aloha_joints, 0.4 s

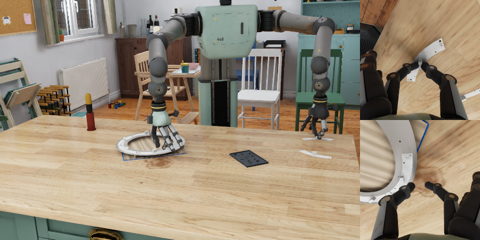R joints 80 36 -97 35 -74 5 59, 649 -458 65, 2 0 -100, 85 53 2, 20, tips 0 -20 145, 23 102 129, 0 18 146, -23 101 131. L joints 88 29 -122 71 -58 8 -39, 603 262 21, 0 0 -100, 99 11 0, 3, tips 0 11 144, 23 -91 138, 0 -9 146, -23 -91 138. Torso joints 748. Base. Camera 2177 -644 622, -94 17 -28, 18 98 -4
[1.540, 0.513, -2.130, 1.245, -1.012, 0.145, -0.677, 0.02, 0.000, 0.011, 0.144, 0.023, -0.091, 0.138, 0.000, -0.009, 0.146, -0.023, -0.091, 0.138, 1.389, 0.628, -1.688, 0.618, -1.290, 0.094, 1.028, 0.16, 0.000, -0.020, 0.145, 0.023, 0.102, 0.129, 0.000, 0.018, 0.146, -0.023, 0.101, 0.131, 0.748, 0.000, 0.000, 0.000]

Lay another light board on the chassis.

[1.588, 0.539, -2.115, 1.298, -1.054, 0.147, -0.664, 0.00, 0.000, 0.004, 0.141, 0.023, -0.080, 0.144, 0.000, 0.002, 0.141, -0.023, -0.080, 0.145, 1.389, 0.629, -1.688, 0.619, -1.290, 0.093, 1.028, 0.16, 0.000, -0.020, 0.145, 0.023, 0.102, 0.129, 0.000, 0.017, 0.146, -0.023, 0.103, 0.128, 0.748, 0.000, 0.000, 0.000]
